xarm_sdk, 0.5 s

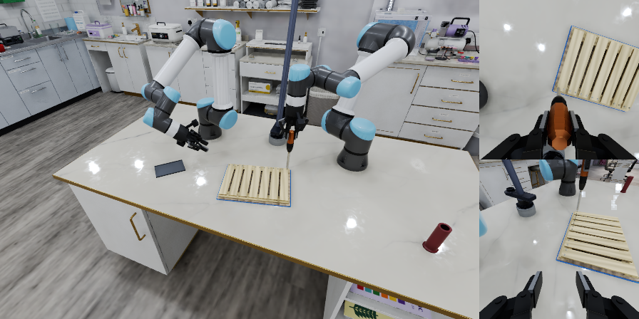R 373 -271 143, -39 68 -62, 87 50 0, 50. L 264 125 225, 2 0 -100, 50 -87 2, 29. Camera 1223 292 805, -73 -32 -60, -39 92 -3
right.set_servo_cartesian([373.3, -270.8, 142.9, 179.6, -51.3, 120.2])
right.set_gripper_position(497)
left.set_servo_cartesian([263.7, 125.4, 225.0, 179.1, -1.1, 29.9])
left.set_gripper_position(287)

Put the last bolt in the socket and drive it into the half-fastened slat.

right.set_servo_cartesian([373.3, -270.9, 142.9, 179.6, -51.3, 120.2])
left.set_servo_cartesian([264.7, 125.5, 222.5, 179.2, -1.1, 29.9])
left.set_gripper_position(100)
